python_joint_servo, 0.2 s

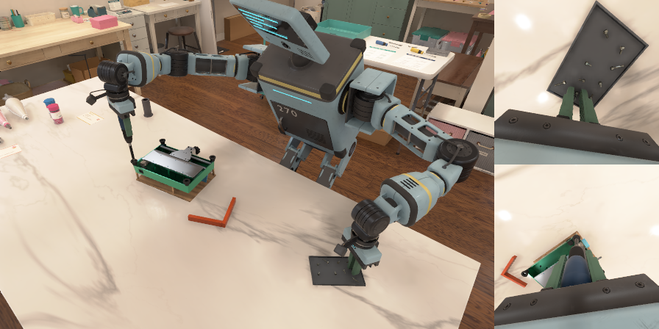R joints 133 38 -89 56 -87 101 -152, 649 -367 227, 2 0 -100, -17 -98 0, 34. L joints 112 73 -94 97 -95 77 -6, 486 461 16, 0 0 -100, -52 -85 -1, 12. Torso joints 345. Base. Camera 1127 597 827, -61 -52 -60, -65 76 1
right.servo_j([2.315, 0.662, -1.551, 0.974, -1.526, 1.765, -2.648])
right.gripper.move(0.034)
left.servo_j([1.957, 1.267, -1.643, 1.697, -1.656, 1.350, -0.109])
left.gripper.move(0.012)
torso.move(0.345)
base.move(0.000, 0.000, 0.000)

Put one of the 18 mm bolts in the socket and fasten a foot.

right.servo_j([2.316, 0.660, -1.549, 0.966, -1.522, 1.769, -2.652])
right.gripper.move(0.000)
left.servo_j([1.953, 1.266, -1.644, 1.695, -1.658, 1.346, -0.110])
